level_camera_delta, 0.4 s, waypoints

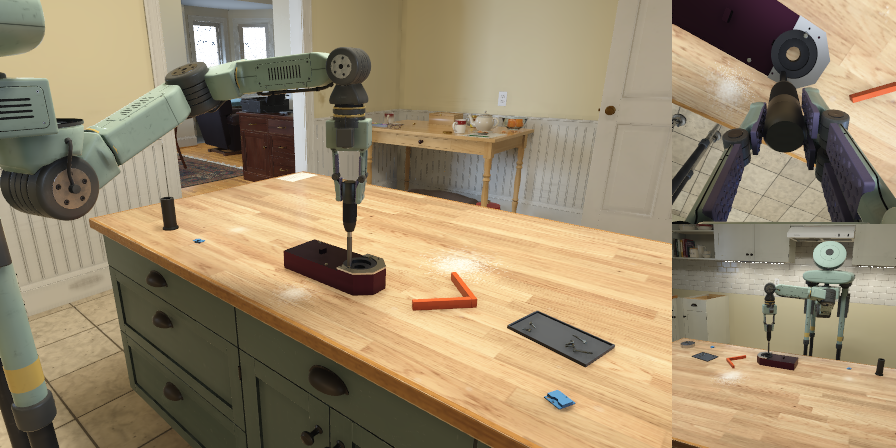R 26 240 918, 1 100 0, 97 -1 -23, 30. Base. Camera 1222, 0 32 95, 100 1 0

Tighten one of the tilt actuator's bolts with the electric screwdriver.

R501504499500500500471 B500500500
